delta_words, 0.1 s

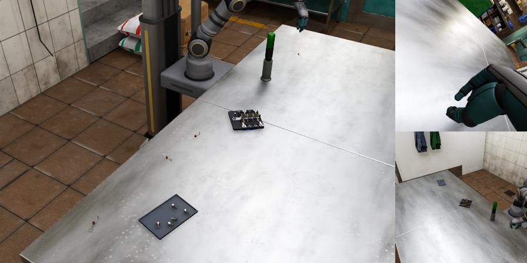R 472 789 1801, -11 99 -1, 19 2 -98, 6, tips 13 26 104, 13 52 105, 5 37 62. Base. Camera 949, 1 61 79, 100 -1 0

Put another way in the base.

R right 18 down 58 away 30 cw 8 close 1t500500500i500500500m500500500 B500500500
